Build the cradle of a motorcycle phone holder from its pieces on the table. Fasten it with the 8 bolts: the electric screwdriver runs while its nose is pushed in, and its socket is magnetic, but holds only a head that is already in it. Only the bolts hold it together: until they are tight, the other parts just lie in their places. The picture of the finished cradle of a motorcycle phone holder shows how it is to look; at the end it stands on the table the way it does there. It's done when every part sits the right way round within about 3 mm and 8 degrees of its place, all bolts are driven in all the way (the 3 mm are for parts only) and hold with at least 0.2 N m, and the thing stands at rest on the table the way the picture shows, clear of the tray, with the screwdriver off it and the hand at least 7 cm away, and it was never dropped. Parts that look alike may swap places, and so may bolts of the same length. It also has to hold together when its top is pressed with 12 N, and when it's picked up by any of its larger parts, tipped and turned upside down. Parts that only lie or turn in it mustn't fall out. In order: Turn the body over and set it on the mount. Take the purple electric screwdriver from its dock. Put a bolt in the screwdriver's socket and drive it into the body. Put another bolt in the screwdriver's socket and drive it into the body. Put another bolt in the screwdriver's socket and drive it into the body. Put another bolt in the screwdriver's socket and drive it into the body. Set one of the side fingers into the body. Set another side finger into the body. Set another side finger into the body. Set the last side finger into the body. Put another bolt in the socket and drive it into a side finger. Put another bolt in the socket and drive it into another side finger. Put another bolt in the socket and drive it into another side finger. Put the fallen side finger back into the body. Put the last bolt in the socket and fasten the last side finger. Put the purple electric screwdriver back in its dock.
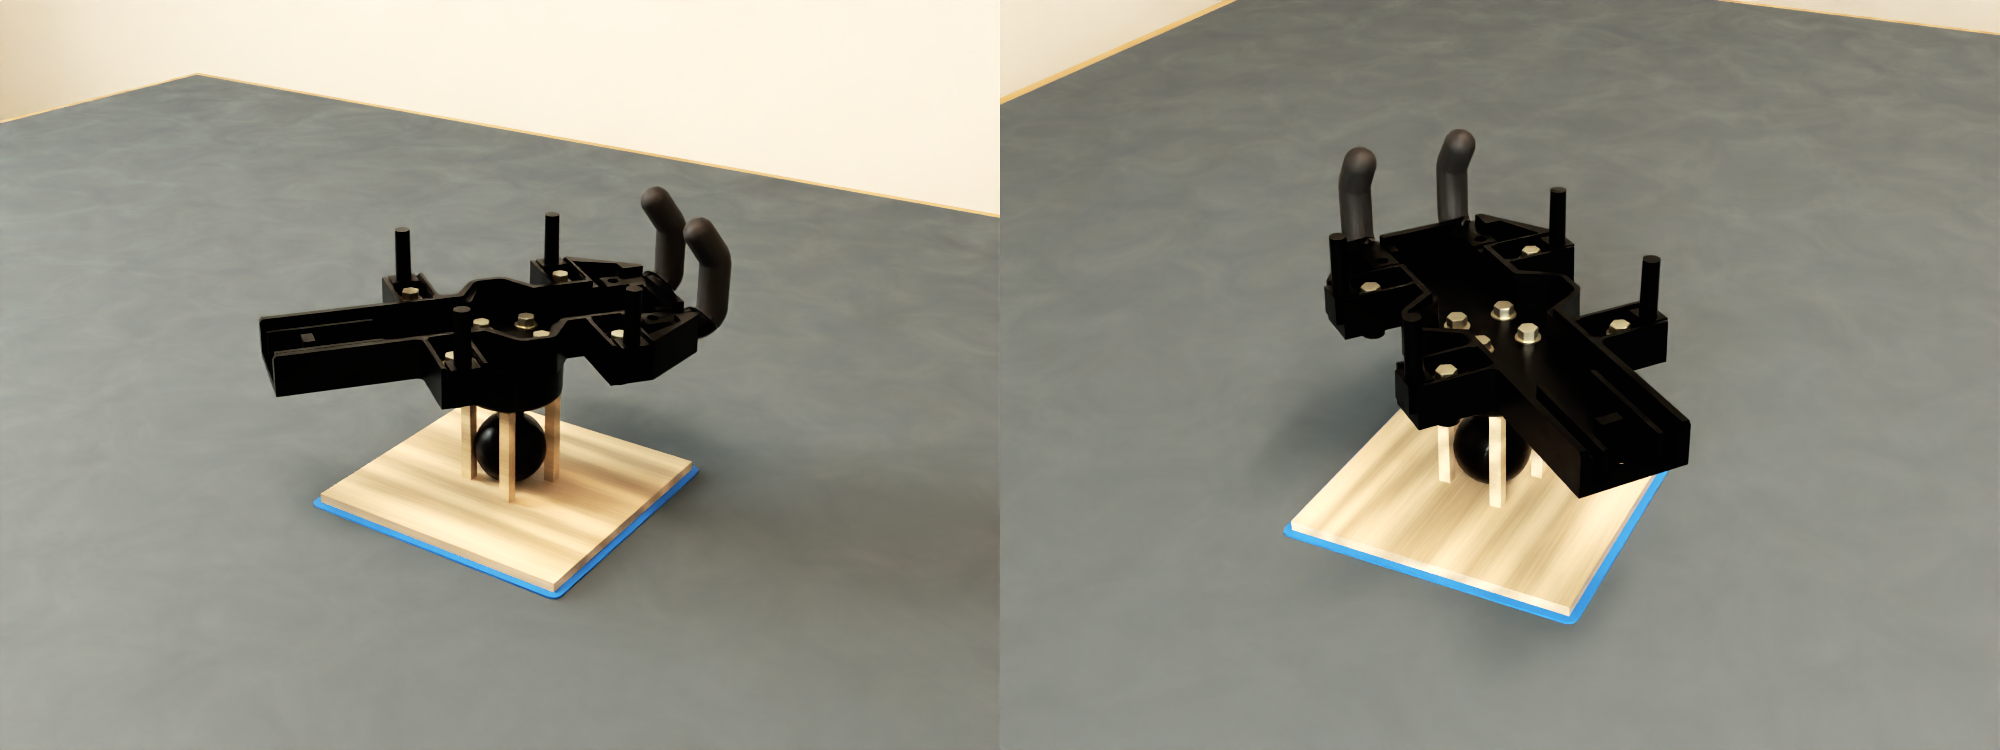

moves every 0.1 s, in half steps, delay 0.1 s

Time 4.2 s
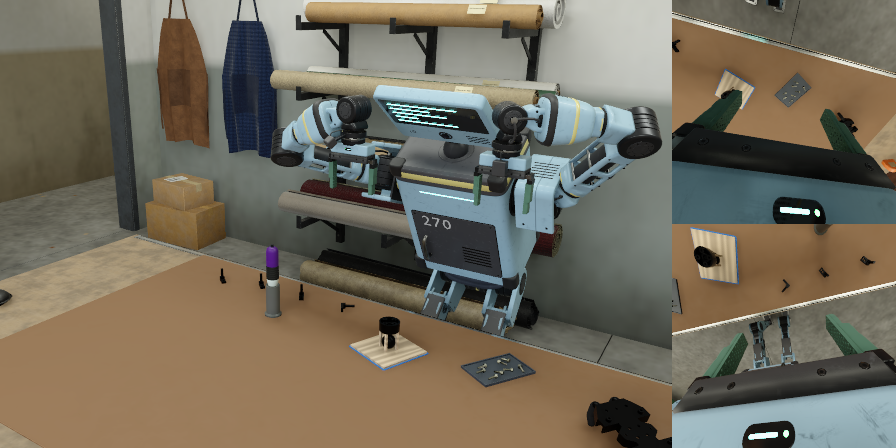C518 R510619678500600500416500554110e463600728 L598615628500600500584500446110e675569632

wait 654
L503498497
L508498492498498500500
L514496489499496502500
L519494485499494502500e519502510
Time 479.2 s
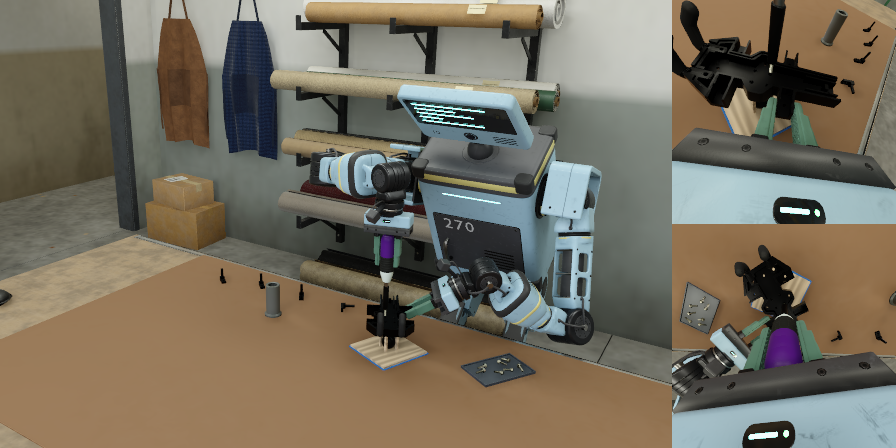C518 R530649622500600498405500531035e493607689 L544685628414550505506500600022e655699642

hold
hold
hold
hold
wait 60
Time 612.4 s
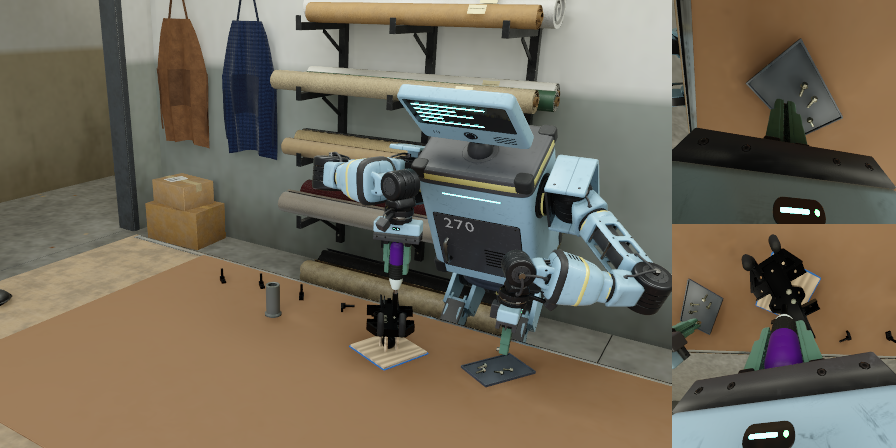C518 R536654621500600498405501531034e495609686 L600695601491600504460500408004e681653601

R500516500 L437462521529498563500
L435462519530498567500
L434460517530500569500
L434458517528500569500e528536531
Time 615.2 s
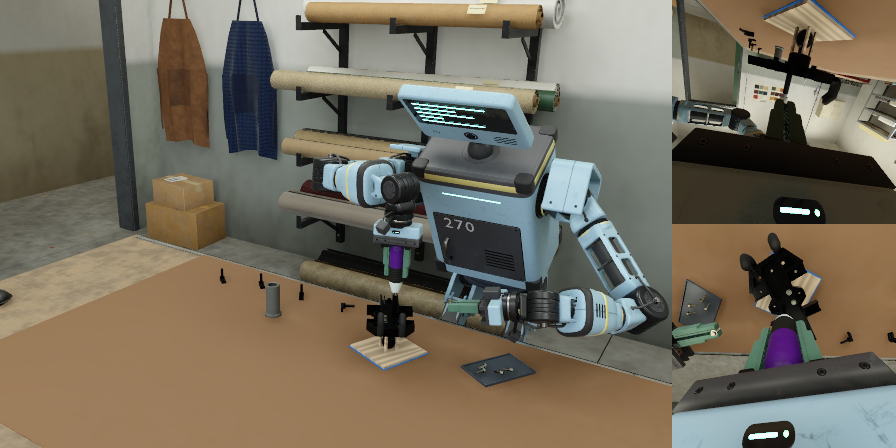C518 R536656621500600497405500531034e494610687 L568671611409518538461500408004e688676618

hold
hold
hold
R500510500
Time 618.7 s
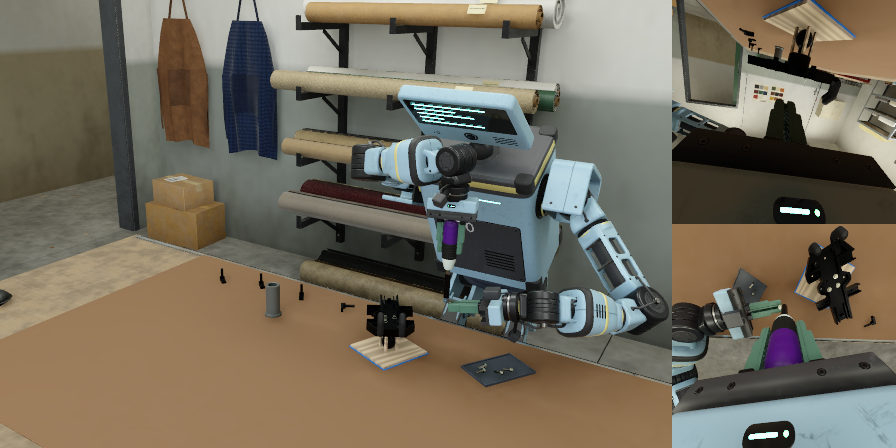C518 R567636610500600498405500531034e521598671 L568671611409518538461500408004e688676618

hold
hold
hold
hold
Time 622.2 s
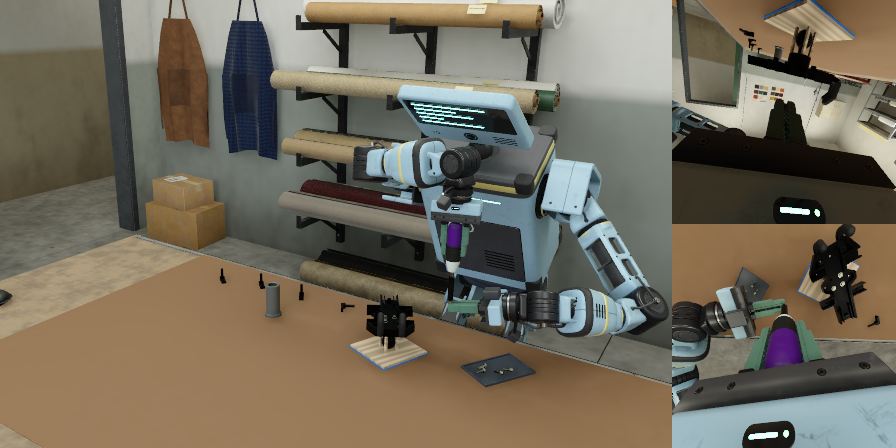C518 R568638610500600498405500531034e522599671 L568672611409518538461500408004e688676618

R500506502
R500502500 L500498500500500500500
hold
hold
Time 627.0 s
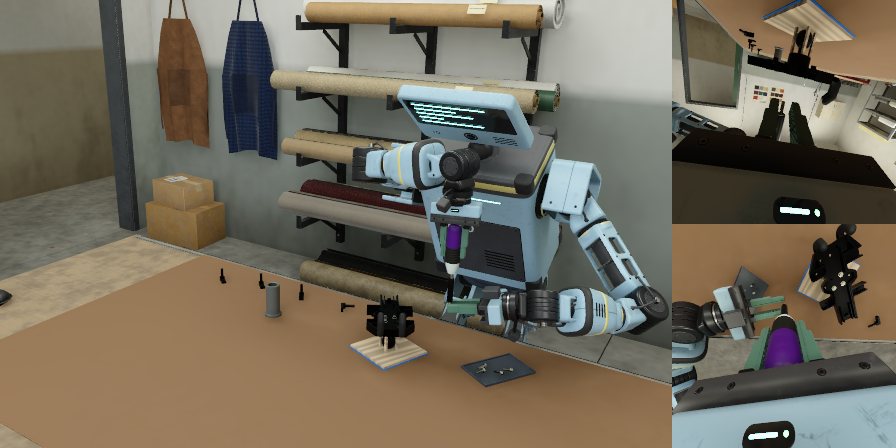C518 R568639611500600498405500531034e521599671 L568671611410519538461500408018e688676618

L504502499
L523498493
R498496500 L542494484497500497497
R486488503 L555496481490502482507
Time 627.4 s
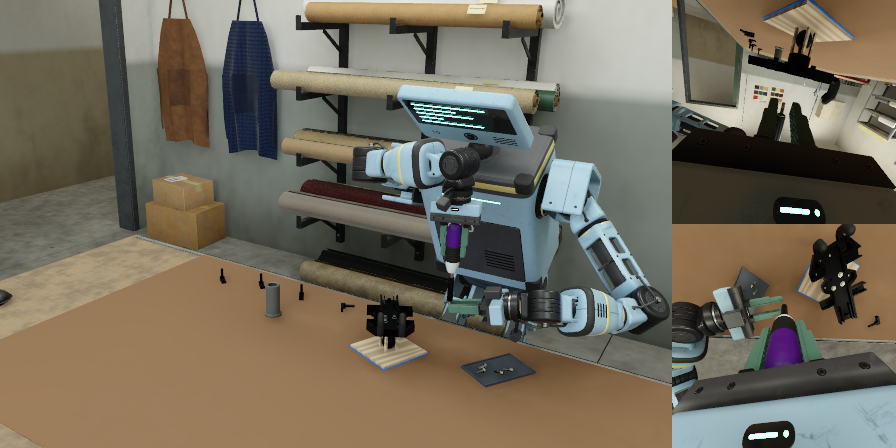C518 R568638611500600498405500531034e521599671 L570671610409519538461500408018e690676619

R466484506 L558500483480502466500
R437496510 L550504486467506454500
R411514516 L543508490459512448500
R401524517 L539508491455516449500
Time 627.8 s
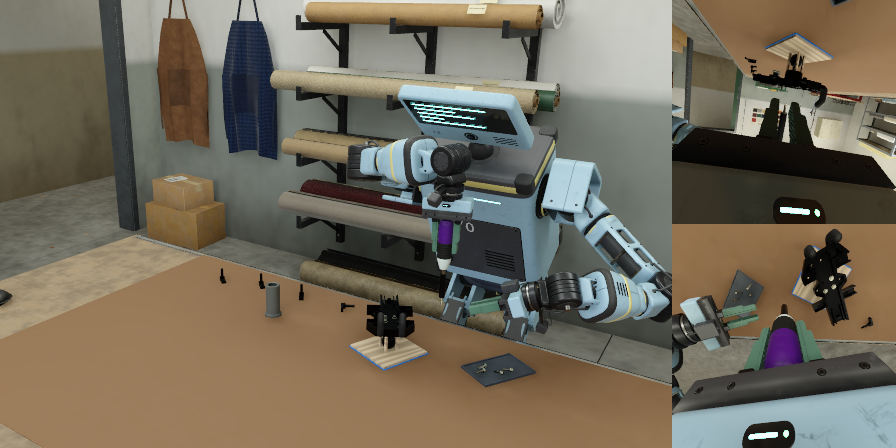C518 R561637612500600498405500531034e516599674 L582671607417544535459495409015e698663614

R403522516 L540508489454520451500e475446461
R419520515 L542508488454526451500
R439520512 L543506490454530453500
R466528506 L541506491459536454500
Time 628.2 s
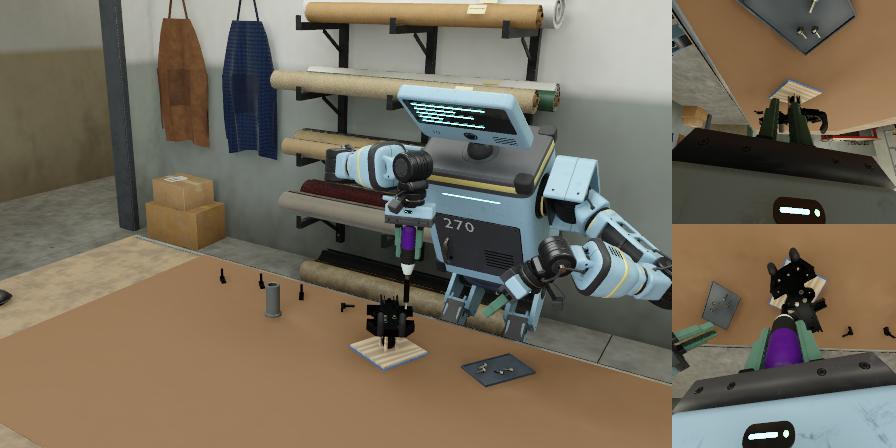C518 R540642615500600498405501531034e502603681 L591673604445580524442484420015e693652605

R485530499 L541504491463540455500
R496522499e497504503 L539502491467542456500
R500514500 L533500492472542457500e451466476
R500506500 L525498494482534465500e467454481
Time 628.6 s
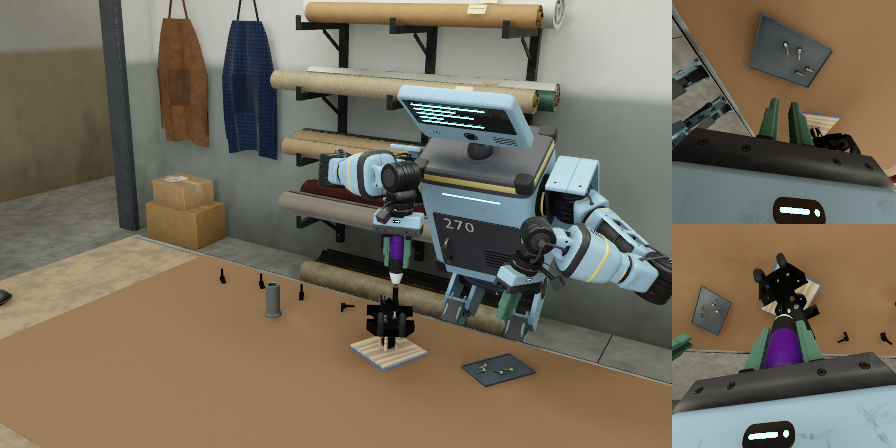C518 R536648616500600498405500531034e499606683 L600674602480598508417488445015e683646599

R500502500 L518496496488524476500e481458488
L511504502495514487500
hold
hold
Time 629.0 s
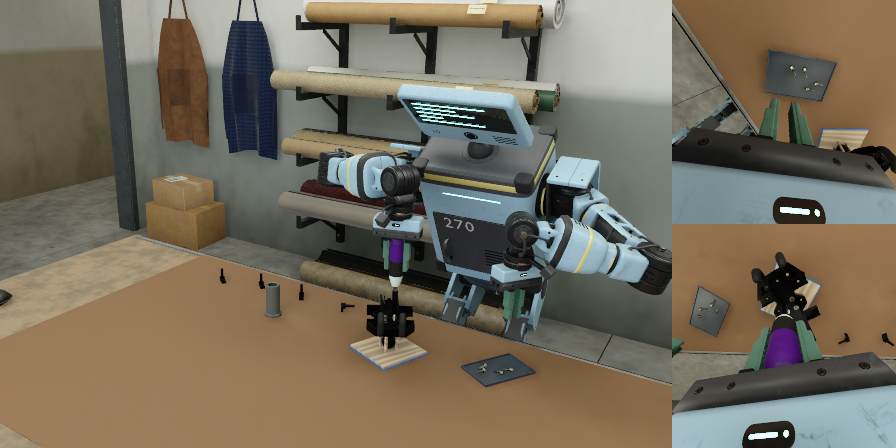C518 R535650616500600498405500531034e499605684 L604673601500600500407500462015e678639596

hold
hold
hold
hold
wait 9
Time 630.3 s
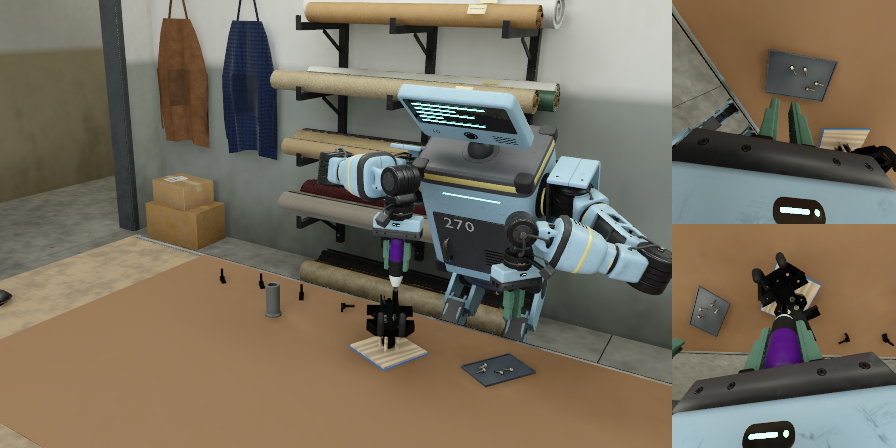C518 R536650616500600498405500531034e499605684 L604673601500600500407500463015e678639596

hold
hold
hold
hold
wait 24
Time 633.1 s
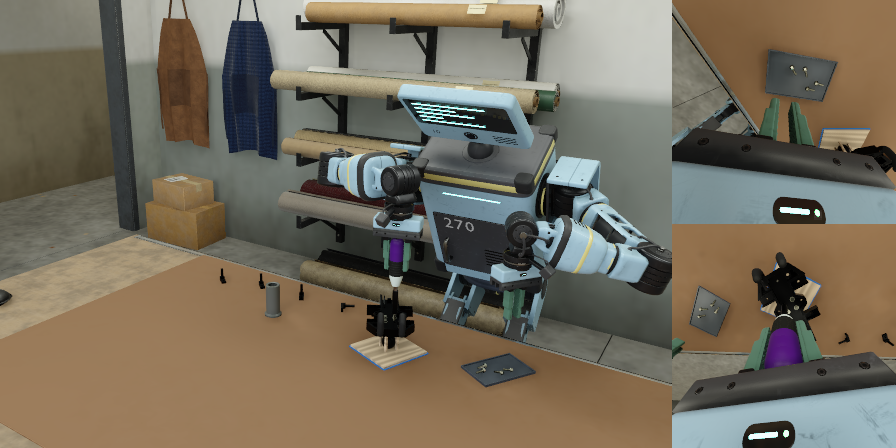C518 R536650616500600498405500531034e499605684 L604673601500600500407500463015e678639596

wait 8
R502500500
R501502498
R501506498
R500508500
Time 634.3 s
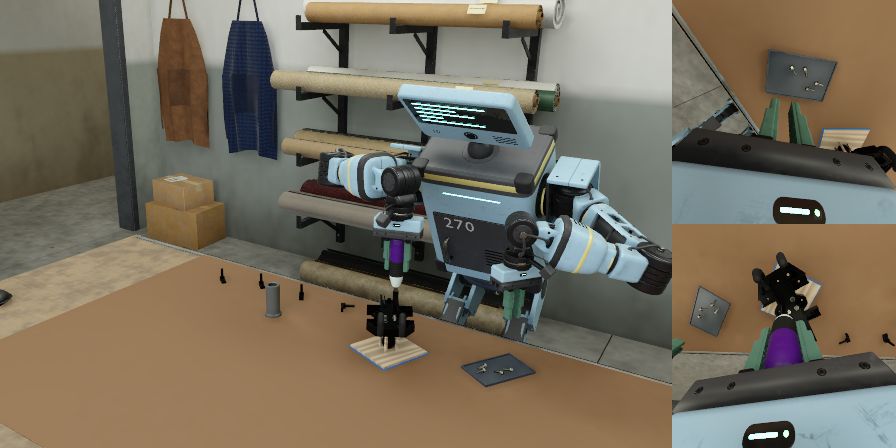C518 R536650615500600498405500531034e499606683 L604673601500600500407500463015e678639596

R500506502
hold
hold
hold
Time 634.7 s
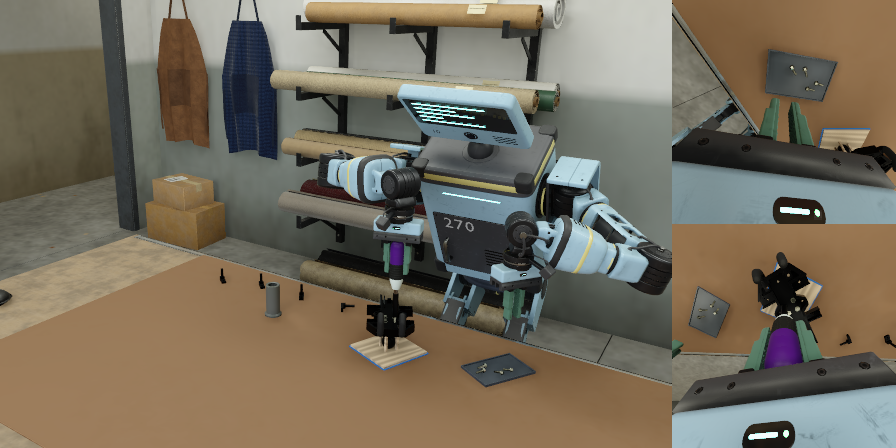C518 R536652615500600498405501531034e499606683 L604673601500600500407500463015e678639596

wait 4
R500502500
R500510500
R501516498
R501514498
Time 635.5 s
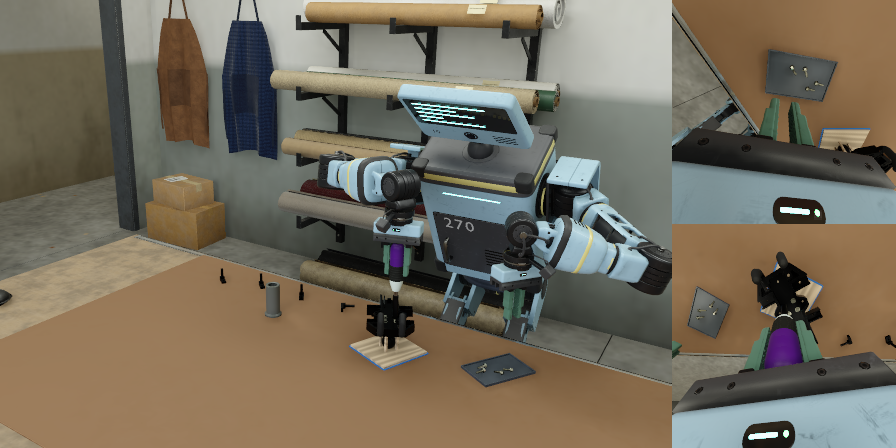C518 R536653615500600498405501531034e498607683 L604673601500600500407500463015e678639596

R502512500
R500516500
R500516498 L500500498
R500514498
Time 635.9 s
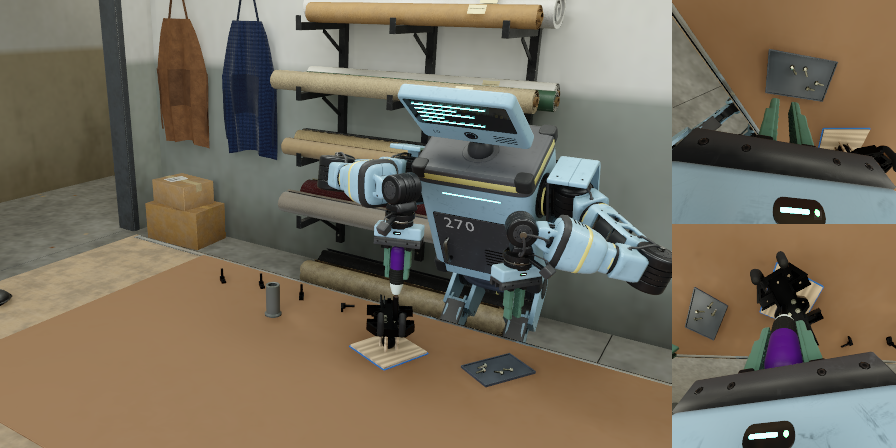C518 R536655615499600498405500531034e499608683 L604673601500600500407500463015e678639596

R500514498
hold
hold
R500514500
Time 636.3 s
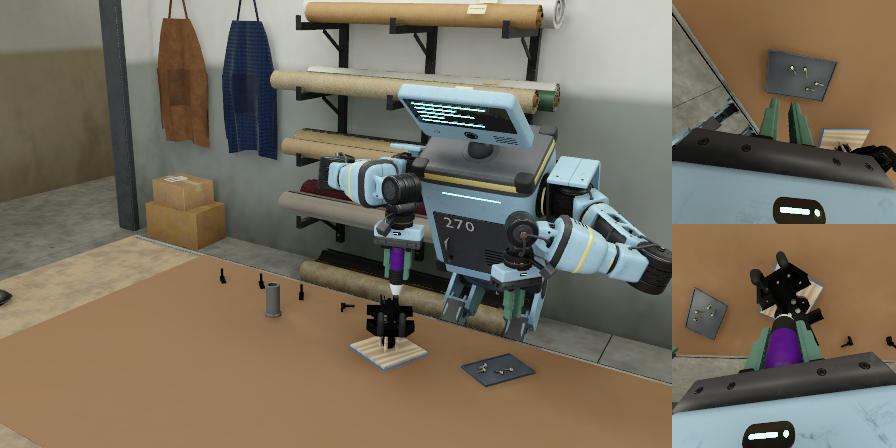C518 R536655615499600498405500531034e499608683 L604673601500600500407500463015e678639596

hold
R500514500
hold
R500514498
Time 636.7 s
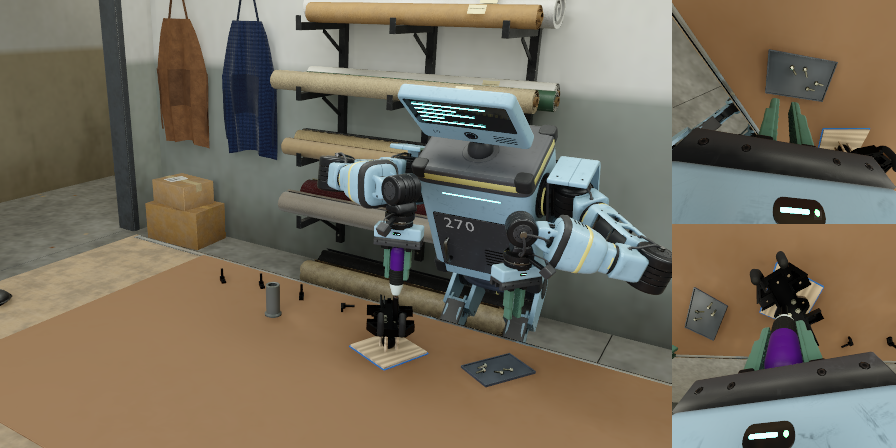C518 R536655615499600498405500531034e498608683 L604673601500600500407500463015e678639596

hold
R502514500
hold
hold
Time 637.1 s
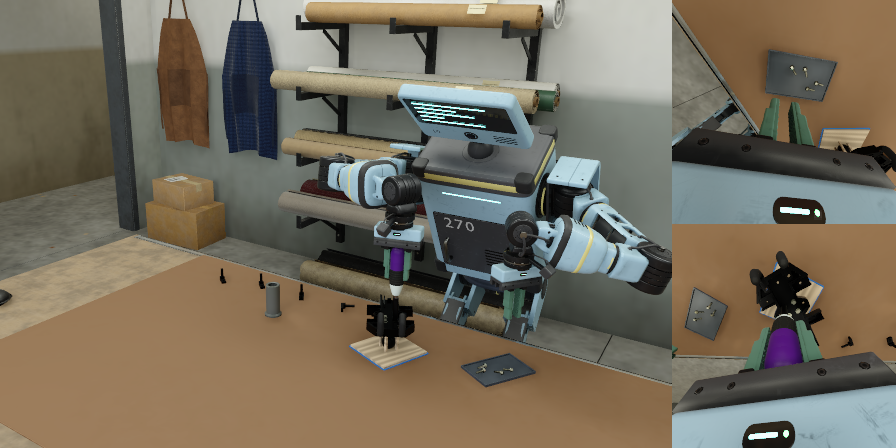C518 R536655615499600498405500531034e499608683 L604673601500600500407500463015e678639596

R500514498
hold
R500514500
hold
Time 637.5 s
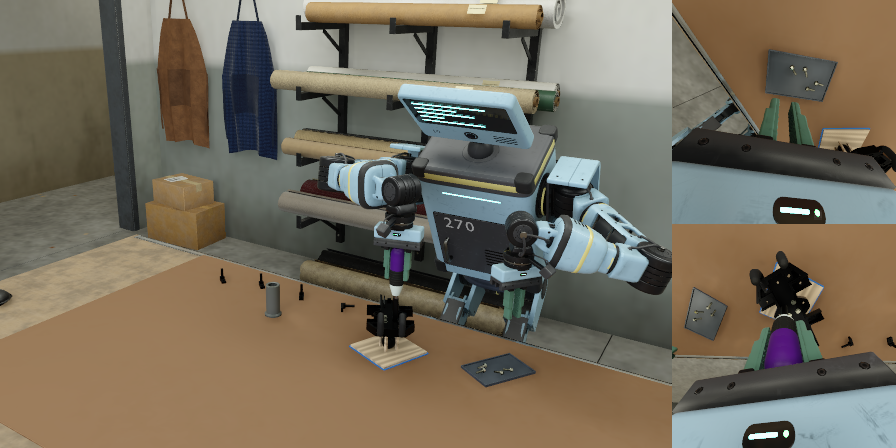C518 R536655615499600498405500531034e499608683 L604673601500600500407500463015e678639596

R500514500
hold
hold
R501514498
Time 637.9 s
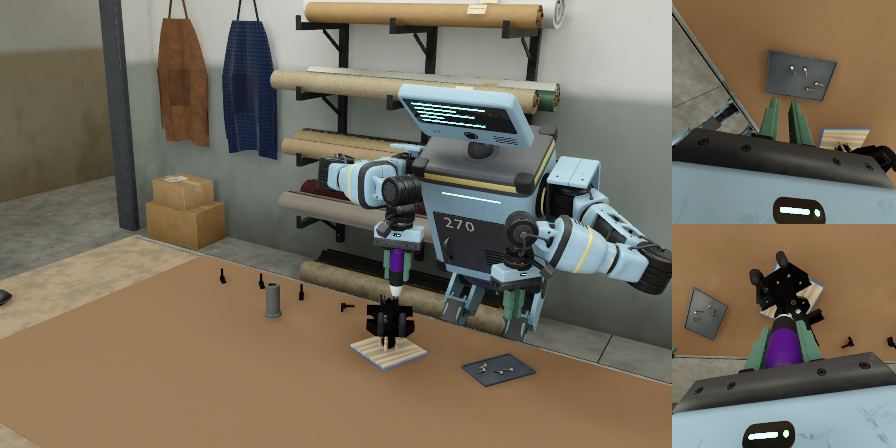C518 R536656615499600498405500531034e498609683 L604673601500600500407500463015e678639596

hold
hold
hold
hold
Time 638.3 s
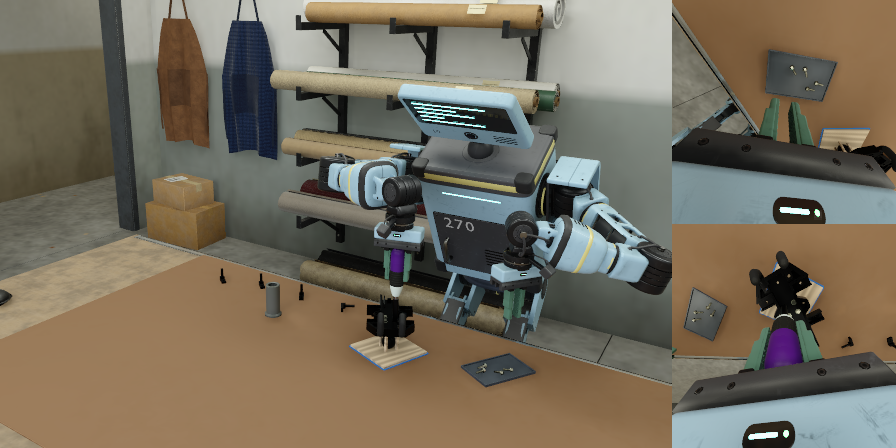C518 R536656615499600498405500531034e499609683 L604673601500600500407500463015e678639596

R500512500
hold
hold
hold
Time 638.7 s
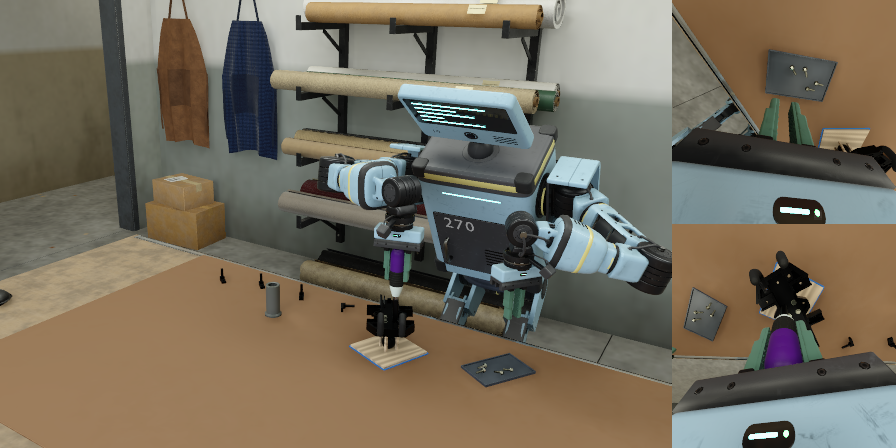C518 R536656615499600498405500531034e498609683 L604673601500600500407500463015e678639596

hold
hold
hold
hold
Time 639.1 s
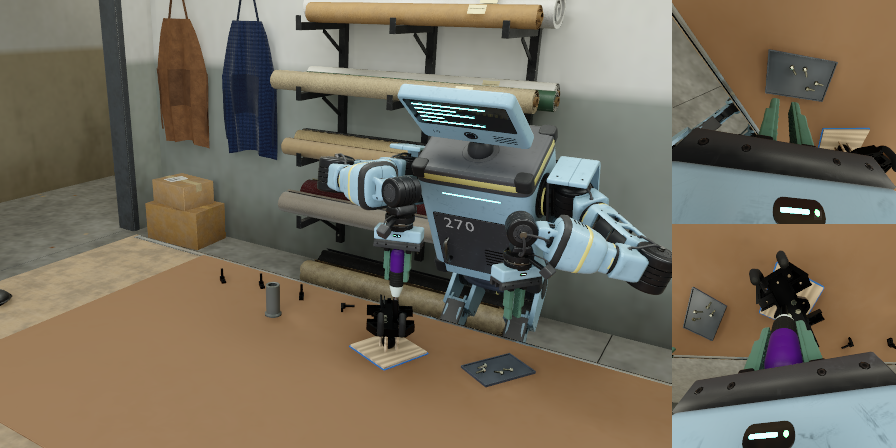C518 R536656615499600498405500530034e498609683 L604673601500600500407500463015e678639596

hold
hold
hold
hold
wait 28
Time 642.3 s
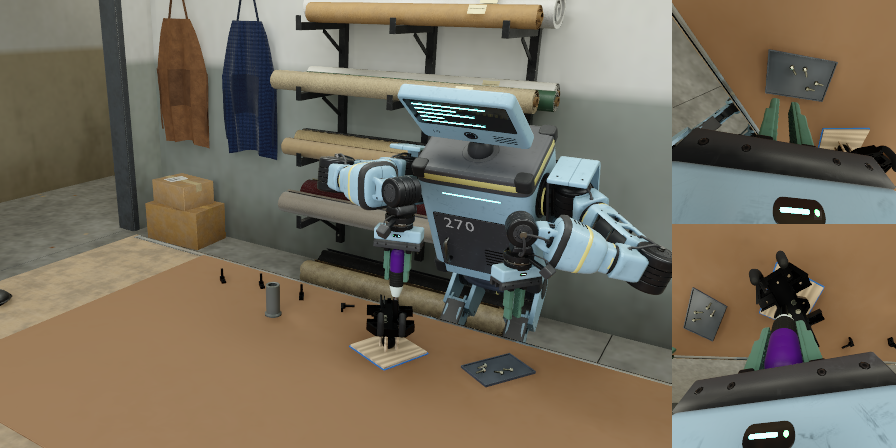C518 R536656615499600498405500531034e498609683 L604673601500600500407500463015e678639596

hold
hold
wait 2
R500508498
R500500498
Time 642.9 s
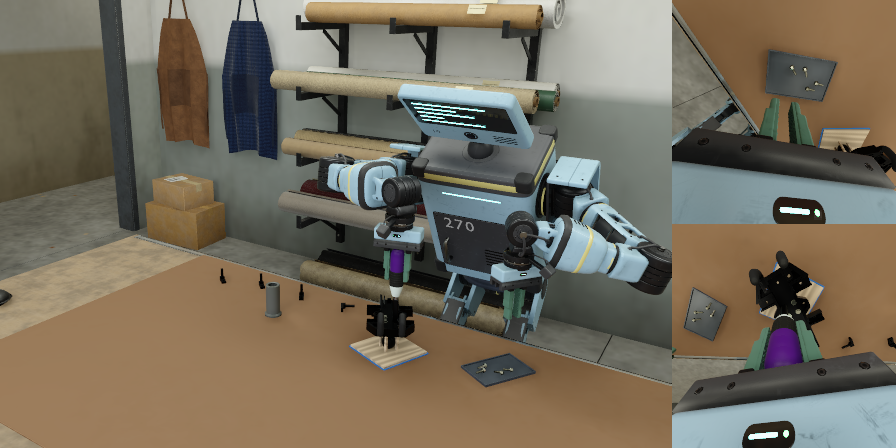C518 R536656615499600498405500531034e498609683 L604673601500600500407500463015e678639596

R500492500
R500490500
R500484500
R500468500
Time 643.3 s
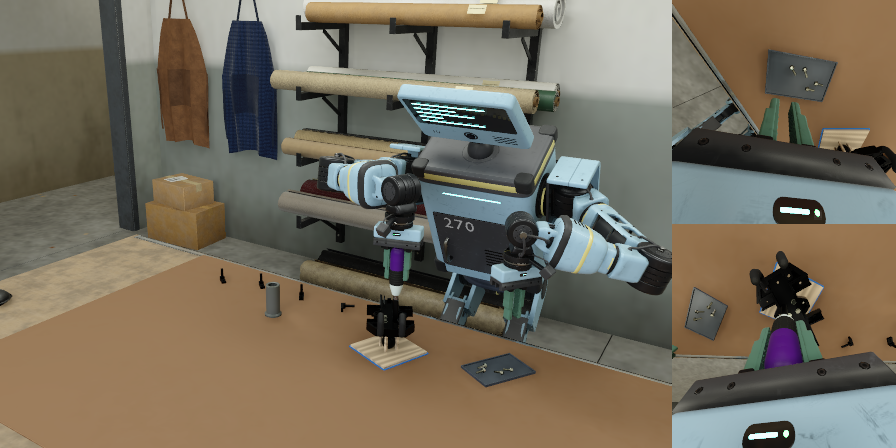C518 R536655615500600498405500531034e498608683 L604673601500600500407500463015e678639596

R496460507 L497500505
R473464533 L478502513e480488492
R448470559 L454504525e458478487
R431474575 L433504540e437472486
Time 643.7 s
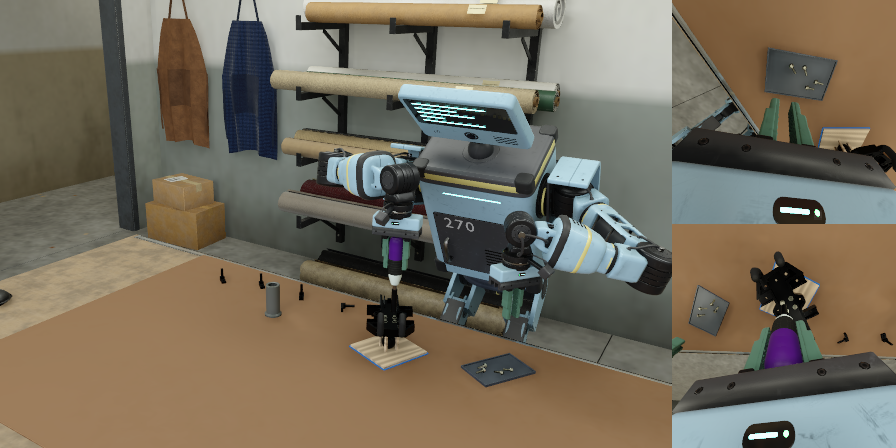C518 R534648618500600498405500531034e496605686 L602674602500600500407500463015e676638596

R428476580 L423504549
R429480584 L422504553e412492494
R431480584 L422504553e413480497
R431478582 L421504551
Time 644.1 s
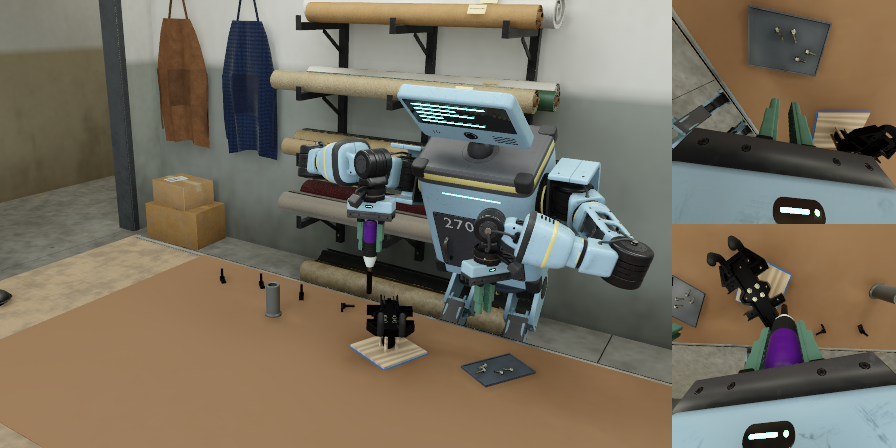C518 R519644635500600497405501531034e483605703 L586675612500600500407500463015e660634593

R430478580 L419504549e410492510
R430480578 L419508551
R430478578 L418506552
R430478578 L418506554
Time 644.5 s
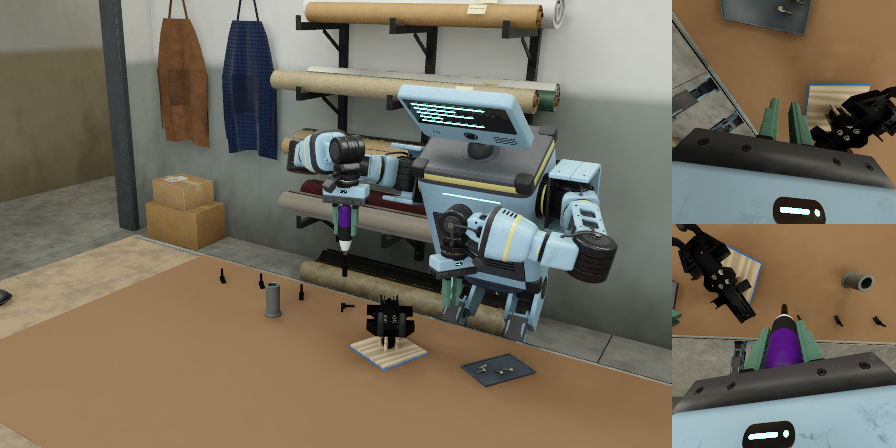C518 R503639652500600498405501531034e475606722 L569676622501600500407501463015e640632595

R430480580 L418508556
R430482580e491506586 L419508558
R432482577 L419508558
R432480577 L418506554
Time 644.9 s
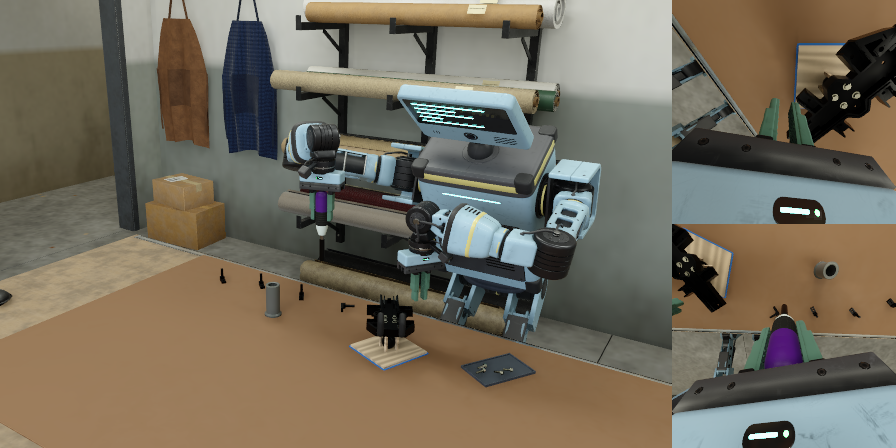C518 R488635669500600498405501531034e471608741 L551677634501600500407501463015e620633603

R437482572 L419506551e424492554
R451484556 L421504549
R466488539 L427502548
R484492518 L445502537
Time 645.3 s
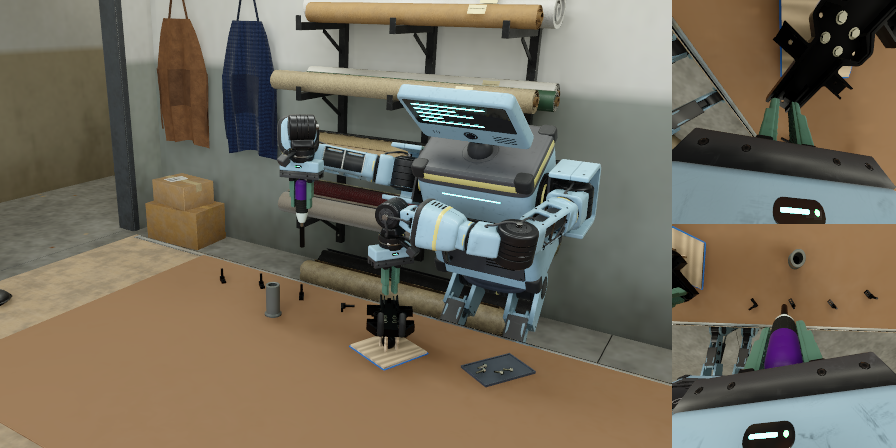C518 R474632684500600498405501531034e472610755 L533679646501600500407501463015e603632615

L464502523
L482500510
hold
R500498500
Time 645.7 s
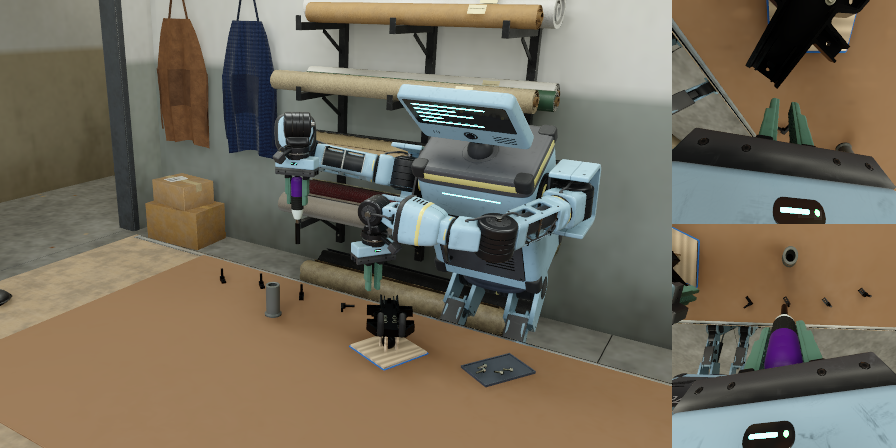C518 R472631687500600498405500531034e472610757 L524679652501600500407500463015e595631623

hold
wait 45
B500499500
B500497500
L500500500 B500494500
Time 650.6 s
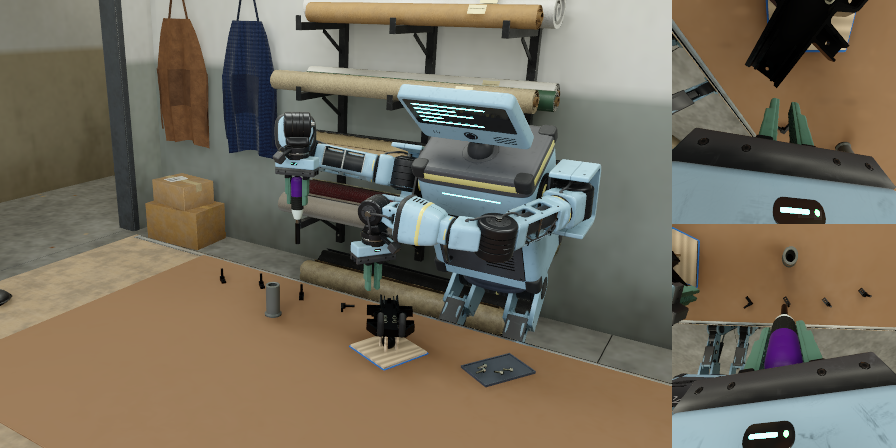C518 R472631687500600498405500531034e472610757 L524679652500600500407500463015e595631623

B500491500
B500489500
B500487500
B500484500
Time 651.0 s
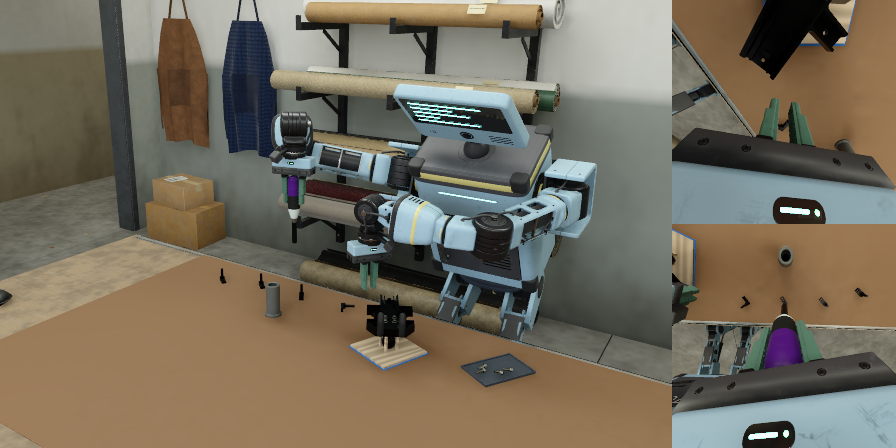C518 R469631689500600498405500531034e469610759 L521679653500600500407500463015e592631625

B500482500
B500480500
B500478500
B500475500
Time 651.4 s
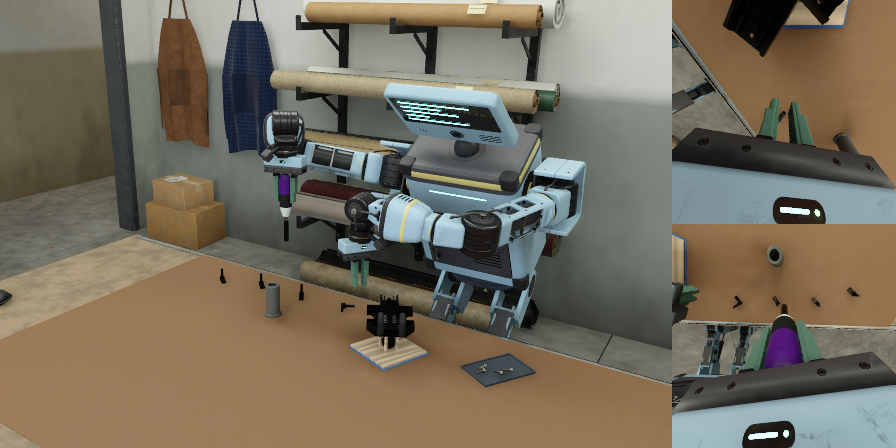C518 R463631693500600498405500531034e462610763 L515679658500600500407500463015e586631629

B500473500
B500472500
B500470500
B500468500
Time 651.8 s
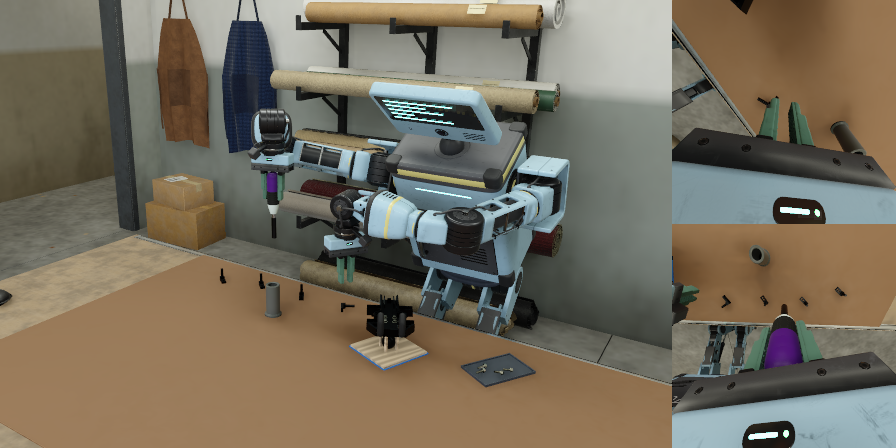C518 R453631699500600498405500531034e453610769 L505679664500600500407500463015e576631635

B499467500
B499465500
B500464500
B500463500
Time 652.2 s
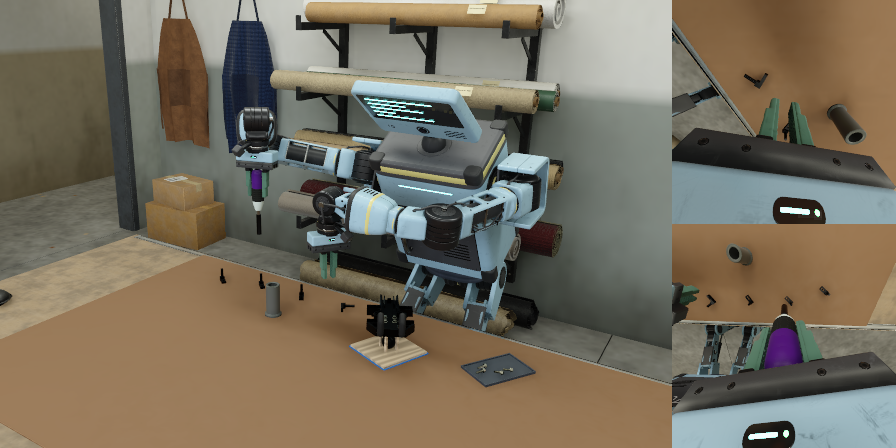C518 R441631707500600498405500531034e441610777 L493679672500600500407500463015e564631643

B500462500
B500461500
B500461500
B500461500
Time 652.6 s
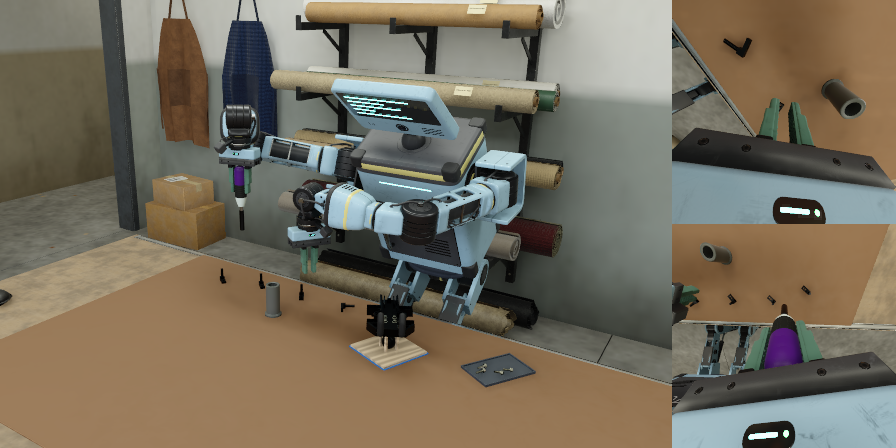C518 R427631716500600498405500531034e427610786 L479679681500600500407500463015e550631652

B500460500
B500460500
B500460500
B500460500
